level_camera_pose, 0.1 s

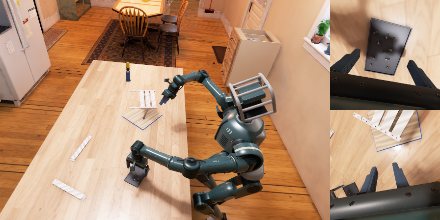R 70 941 1198, -41 91 1, 61 27 74, 35. L -66 1131 769, 0 100 0, -90 0 44, 110. Base. Camera 1180, 6 64 76, 100 -9 0
R518735550459591501561527574035 L483783442500600500410500544110 B500500500

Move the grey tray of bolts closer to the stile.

R517735549 L483786442
